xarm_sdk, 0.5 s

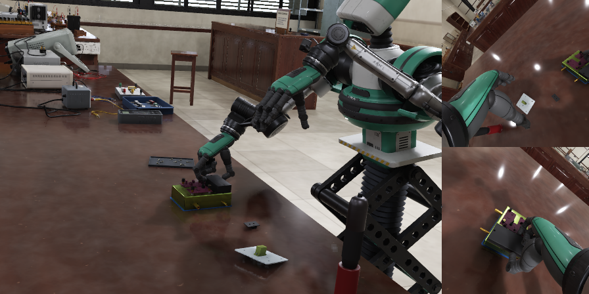R 560 18 47, -4 13 -99, 100 9 -2, 30, tips 16 15 107, 16 77 108, 6 43 68, -10 41 61, -22 40 55. L 519 295 277, 0 0 -100, -100 0 0, 96, tips 15 12 123, 21 -106 124, 4 -106 125, -13 -107 122, -28 -104 102. Base. Camera 1100 1374 540, -36 -89 -26, -93 36 8
right.set_servo_cartesian([559.7, 17.9, 47.0, -178.6, -7.4, 95.3])
right.set_gripper_position(265)
right.move_thumb(15.6, 15.4, 107.1)
right.move_index(16.0, 77.2, 107.5)
right.move_middle(6.4, 43.5, 68.2)
right.move_ring(-9.7, 41.0, 60.9)
right.move_little(-21.6, 39.7, 54.8)
left.set_servo_cartesian([519.1, 295.2, 277.1, 179.8, 0.1, -89.9])
left.set_gripper_position(850)
left.move_thumb(15.0, 12.0, 123.1)
left.move_index(21.1, -105.7, 124.2)
left.move_middle(4.0, -106.2, 125.3)
left.move_ring(-12.5, -106.9, 121.5)
left.move_little(-28.1, -104.4, 102.2)
base.move(0.0, 0.0, 0.0)

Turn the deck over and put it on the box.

right.set_servo_cartesian([560.2, 11.7, 57.4, -178.6, -7.4, 95.3])
right.set_gripper_position(269)
right.move_thumb(16.1, 15.5, 107.1)
right.move_index(15.8, 77.7, 107.5)
right.move_middle(6.4, 43.7, 73.0)
right.move_ring(-9.7, 40.4, 65.0)
right.move_little(-21.6, 39.2, 57.8)
left.set_servo_cartesian([519.1, 295.2, 276.9, 179.8, 0.1, -90.0])
base.move(0.0, -0.1, 0.0)
